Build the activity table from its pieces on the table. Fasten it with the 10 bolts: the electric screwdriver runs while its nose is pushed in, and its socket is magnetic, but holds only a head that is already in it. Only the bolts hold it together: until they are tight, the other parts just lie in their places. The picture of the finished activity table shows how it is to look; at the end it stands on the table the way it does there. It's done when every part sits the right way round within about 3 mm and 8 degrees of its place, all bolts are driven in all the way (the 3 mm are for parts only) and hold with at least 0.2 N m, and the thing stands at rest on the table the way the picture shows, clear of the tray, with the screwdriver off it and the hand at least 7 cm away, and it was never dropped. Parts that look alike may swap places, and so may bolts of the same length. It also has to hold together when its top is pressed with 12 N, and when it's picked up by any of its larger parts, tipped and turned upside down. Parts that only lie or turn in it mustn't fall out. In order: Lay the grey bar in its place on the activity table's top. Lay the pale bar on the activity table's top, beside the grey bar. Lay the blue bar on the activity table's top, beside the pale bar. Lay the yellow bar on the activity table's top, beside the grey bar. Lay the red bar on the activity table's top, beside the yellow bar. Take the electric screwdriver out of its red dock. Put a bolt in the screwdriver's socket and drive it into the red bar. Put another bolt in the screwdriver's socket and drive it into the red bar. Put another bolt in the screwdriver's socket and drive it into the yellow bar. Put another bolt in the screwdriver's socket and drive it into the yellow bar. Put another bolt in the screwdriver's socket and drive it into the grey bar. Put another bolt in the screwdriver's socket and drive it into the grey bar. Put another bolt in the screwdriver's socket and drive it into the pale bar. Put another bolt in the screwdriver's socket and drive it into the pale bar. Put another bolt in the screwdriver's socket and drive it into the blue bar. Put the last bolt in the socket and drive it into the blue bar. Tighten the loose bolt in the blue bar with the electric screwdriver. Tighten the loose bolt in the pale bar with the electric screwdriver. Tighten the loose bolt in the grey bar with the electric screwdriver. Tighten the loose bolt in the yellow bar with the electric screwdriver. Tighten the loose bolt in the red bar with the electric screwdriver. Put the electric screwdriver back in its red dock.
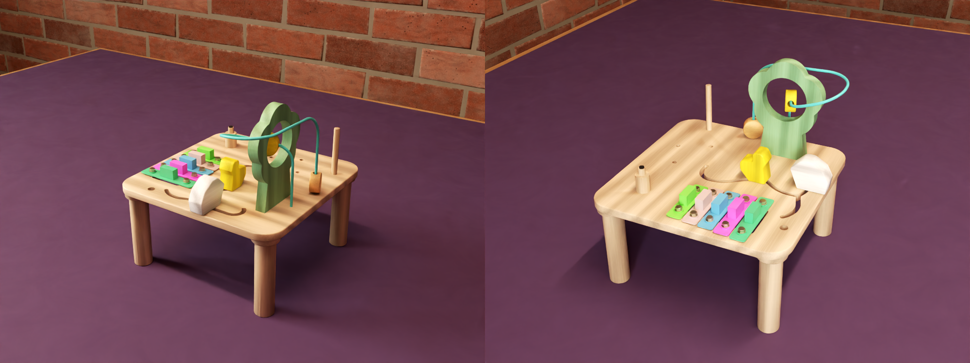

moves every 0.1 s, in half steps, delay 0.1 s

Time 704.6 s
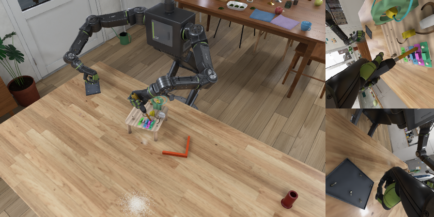C545 R380767571508591458598500519000t518540606i519553608m506544569r490541562l478540556e381698647 L456730473442556440552469421000t565404579i521468575m505472562r489472556l473464566e554716520

R534476501466488490500 L502456508499504503500
R534474501465488489500 L503442519499510507500
R530474501465486489500 L496428536500516509500e497476495
R528474497465486489500 L486422552501520511500
R531474495467486488500 L471434571504522512500
